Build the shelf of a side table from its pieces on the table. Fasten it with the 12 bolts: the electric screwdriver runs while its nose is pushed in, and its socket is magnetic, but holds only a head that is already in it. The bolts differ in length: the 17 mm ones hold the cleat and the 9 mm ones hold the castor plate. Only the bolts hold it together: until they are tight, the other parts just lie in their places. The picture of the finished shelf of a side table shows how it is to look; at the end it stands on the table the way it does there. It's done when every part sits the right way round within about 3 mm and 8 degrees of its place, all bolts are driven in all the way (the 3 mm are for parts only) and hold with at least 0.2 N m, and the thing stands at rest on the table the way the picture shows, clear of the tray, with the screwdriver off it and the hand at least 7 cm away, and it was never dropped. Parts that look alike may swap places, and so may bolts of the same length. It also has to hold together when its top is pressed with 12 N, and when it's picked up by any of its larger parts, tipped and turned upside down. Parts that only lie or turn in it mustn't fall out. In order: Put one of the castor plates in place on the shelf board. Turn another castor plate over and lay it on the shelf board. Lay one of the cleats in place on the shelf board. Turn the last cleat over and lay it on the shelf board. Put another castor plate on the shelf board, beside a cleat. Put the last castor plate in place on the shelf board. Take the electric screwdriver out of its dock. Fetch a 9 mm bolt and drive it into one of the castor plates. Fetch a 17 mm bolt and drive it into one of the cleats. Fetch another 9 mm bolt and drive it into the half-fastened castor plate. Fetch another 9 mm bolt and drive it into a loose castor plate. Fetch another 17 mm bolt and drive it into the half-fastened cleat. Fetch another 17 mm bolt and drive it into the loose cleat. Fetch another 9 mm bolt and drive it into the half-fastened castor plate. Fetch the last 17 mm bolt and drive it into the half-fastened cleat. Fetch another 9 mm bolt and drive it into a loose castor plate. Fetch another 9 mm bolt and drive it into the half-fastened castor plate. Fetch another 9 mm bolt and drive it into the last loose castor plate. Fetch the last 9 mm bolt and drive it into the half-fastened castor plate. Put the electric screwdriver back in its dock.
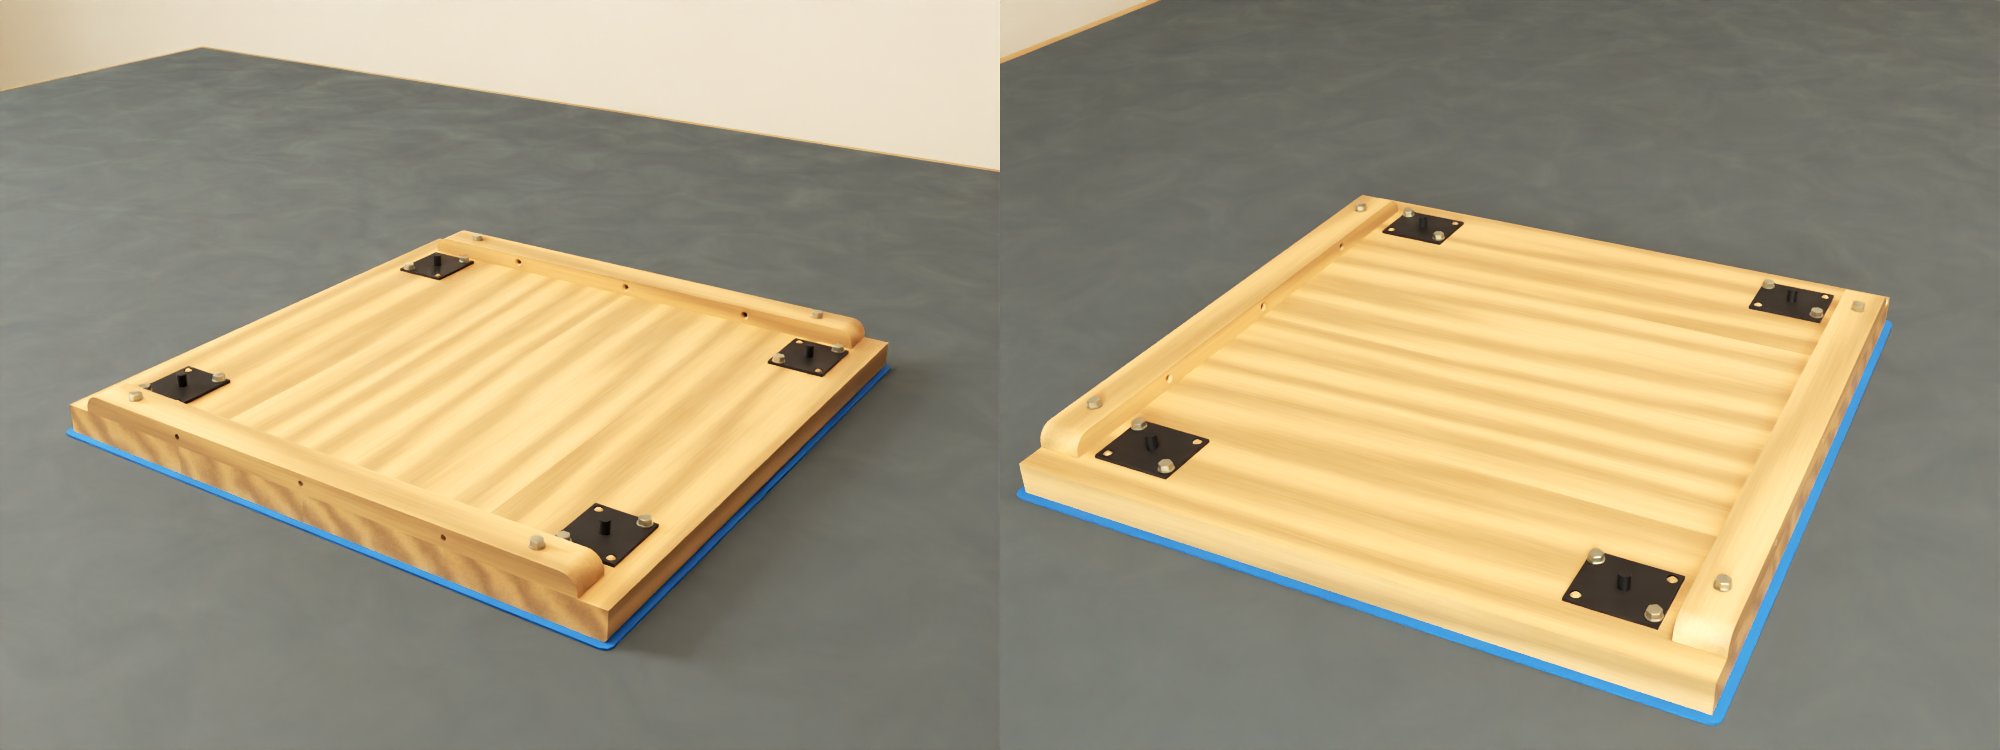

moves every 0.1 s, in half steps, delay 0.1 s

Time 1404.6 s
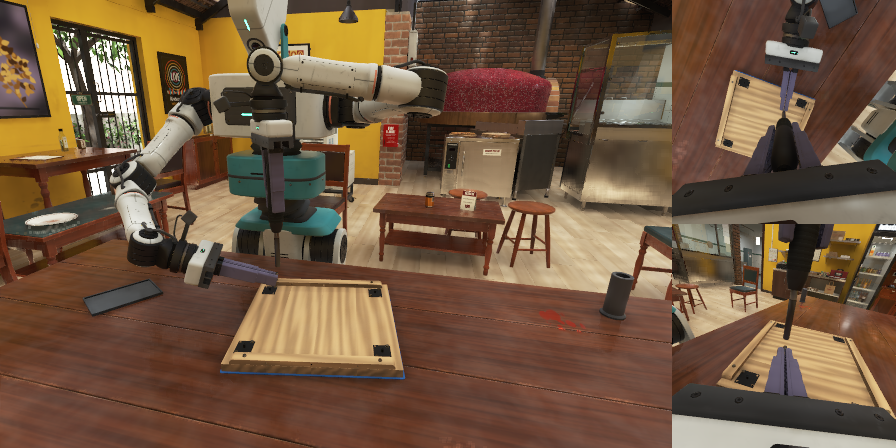C518 R466586435594532513514500401001e366547488 L464551436498600503457496590030e539493442

R500500502
hold
hold
R500500500
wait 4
L500502500
L500514500
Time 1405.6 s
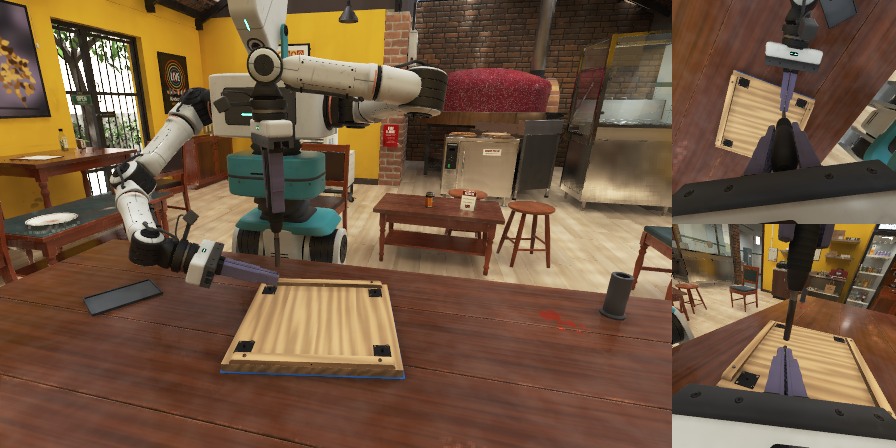C518 R467586435594532513514500401001e366547488 L464551436498600503457496590030e539493442

L500522500
L498518500
L500508500
L500502500
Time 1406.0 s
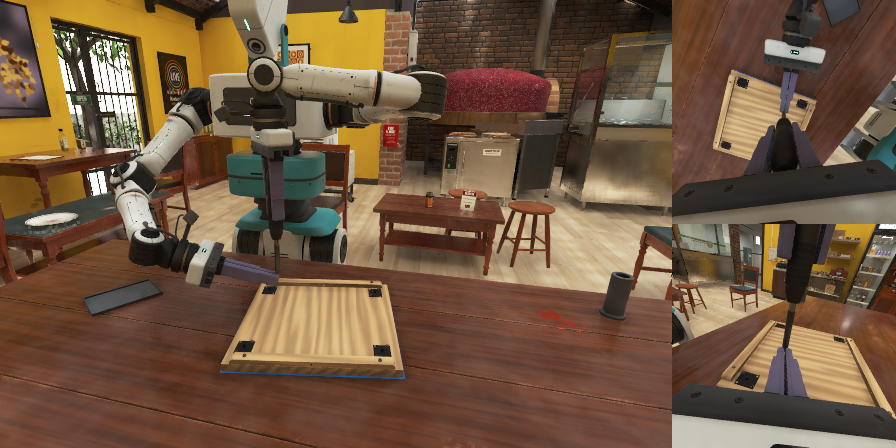C518 R467586435594532513514500401001e366547488 L464555436498600503457496590030e539495442

hold
R500498500
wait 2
L500498500500498500500
L500500500500474500500
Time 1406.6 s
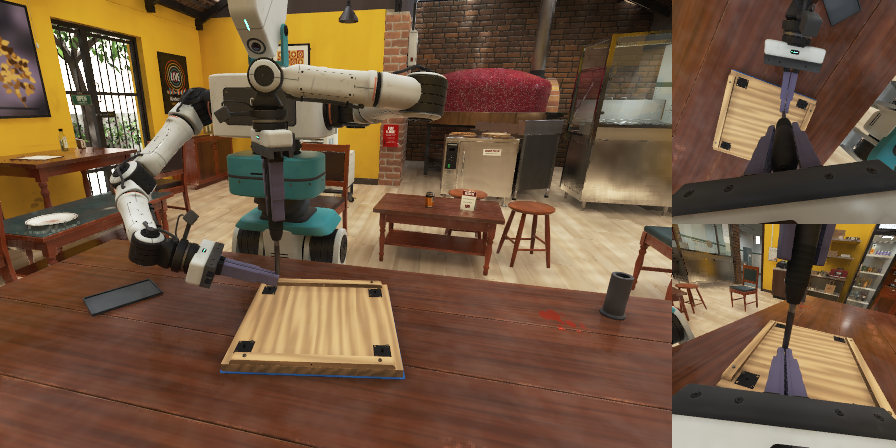C518 R467586435594532513514500401001e366547488 L464555436498600503457496590030e539495442

L498500500500442500500
L498500500500426500500
L498500500500424500500e502490502
L498500500500424500500
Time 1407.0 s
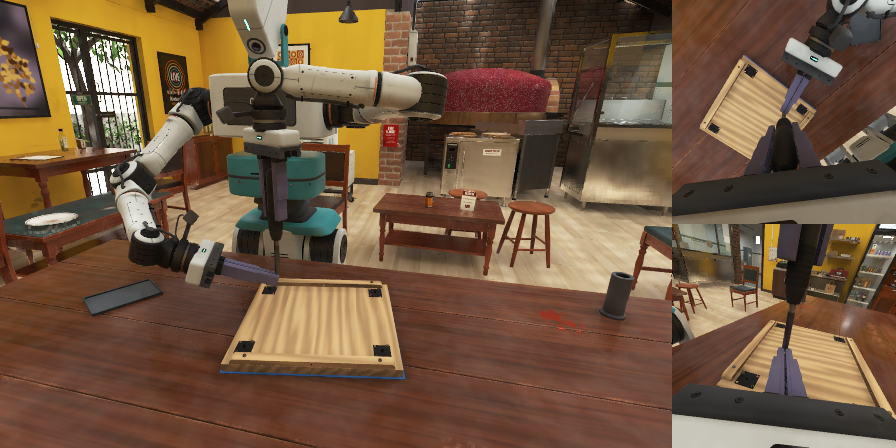C518 R466586435594532513514500401001e366547487 L463555436497600503427496569030e539495442

L498500502500424500500
L498500500500424500500
L498500500500426500500
L500500500500462500500
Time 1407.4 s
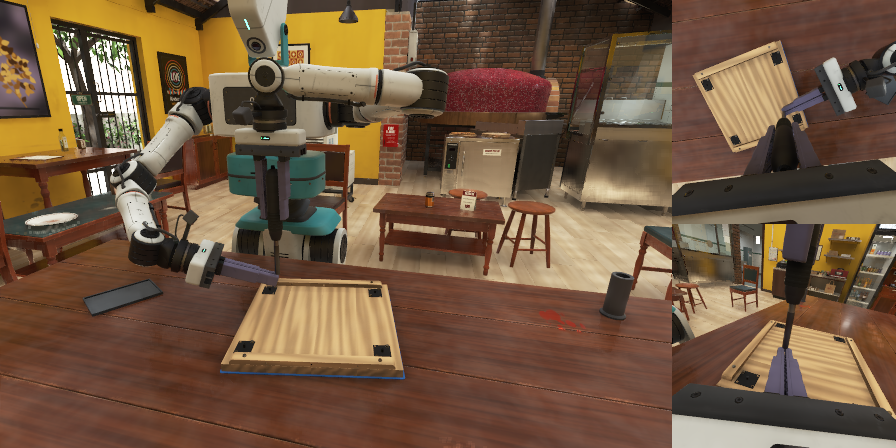C518 R466586435594532513514500401001e366547488 L463555434496600501401496517030e539493443

L500500500500508502500
L500500500500532502500
L500500500500536500500
L498500500498536500500
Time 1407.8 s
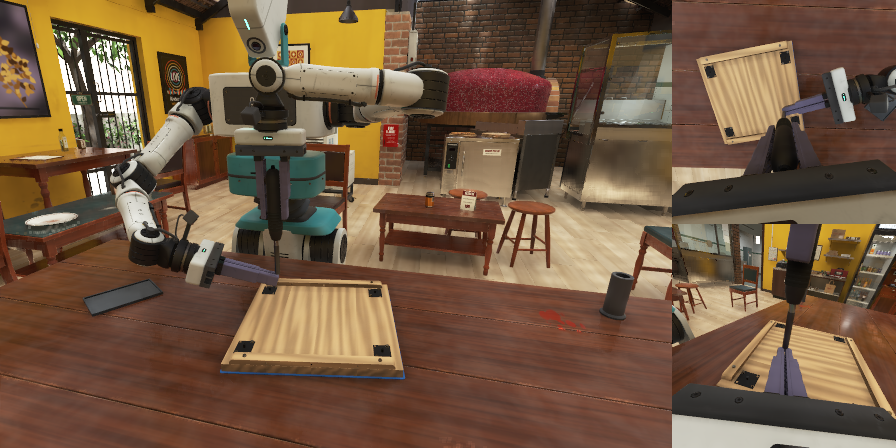C518 R466586435594532513514500401001e366547488 L463555434496600501401496511030e540494443

L498502500498536500500
L500502500500536502500
L500500500500536502500
L500502502
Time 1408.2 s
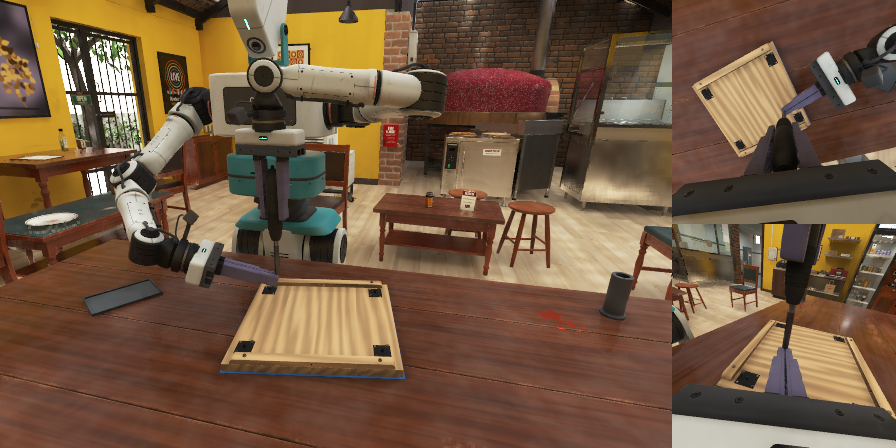C518 R466586435594532513514500401001e366547488 L463555435497600501408496538030e539494442

L500502502500500500500
L500502500500490500500e502494502
L500502500500488500500
hold
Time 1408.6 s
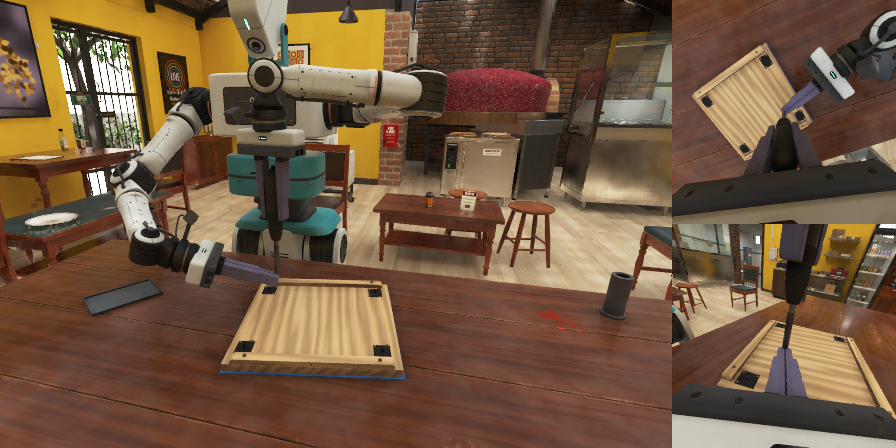C518 R466586435594532513514500401001e366547488 L463556435497600501410496543030e539494442

hold
hold
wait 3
L500498500
L500488500
